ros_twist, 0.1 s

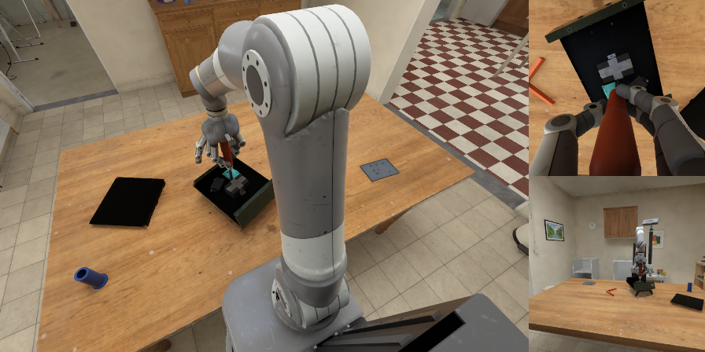R 543 20 213, 1 -1 -100, -1 100 -1, 18, tips 0 -23 175, 30 7 178, 0 19 177, -30 94 176. Base. Camera 9 125 774, 56 -26 -79, -42 -91 0

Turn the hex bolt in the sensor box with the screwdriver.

twist: {linear: {x: -0.010, y: 0.002, z: 0.059}, angular: {x: 0.00, y: 0.00, z: 0.00}}
gripper: {position: 0.004}
thumb: {thumb_x: 0.000, thumb_y: 0.000, thumb_z: 0.000}
index: {index_x: 0.000, index_y: 0.000, index_z: 0.000}
middle: {middle_x: 0.000, middle_y: 0.000, middle_z: 0.000}
ring: {ring_x: 0.000, ring_y: 0.000, ring_z: 0.000}
cmd_vel: {linear: {x: 0.000, y: 0.000}, angular: {z: 0.00}}
